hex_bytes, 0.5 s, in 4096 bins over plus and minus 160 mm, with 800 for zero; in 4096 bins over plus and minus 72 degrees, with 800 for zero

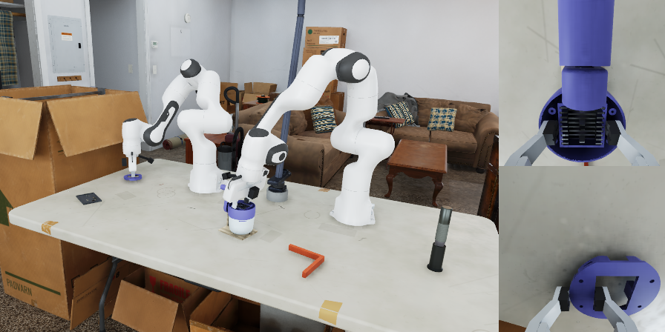R -584 641 1939, 1 100 -4, 28 -5 -96, 26. L -8 539 1340, -18 97 14, 61 0 79, 54. Camera 662, 1 28 96, 100 -4 0

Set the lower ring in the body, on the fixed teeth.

9379374927A7868846D217FF7FF80080080080052C
